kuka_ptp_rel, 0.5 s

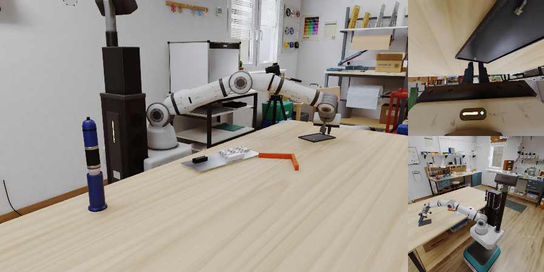R joints 62 62 46 48 69 85, 554 -610 788, 68 19 -71, -26 97 0, 11. Torso joints 306. Base. Camera -945 -1079 1147, 75 61 -25, 63 -78 0

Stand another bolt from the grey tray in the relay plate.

PTP_REL {A1 -0.03, A2 0.59, A3 0.29, A4 0.26, A5 -0.61, A6 -0.69}
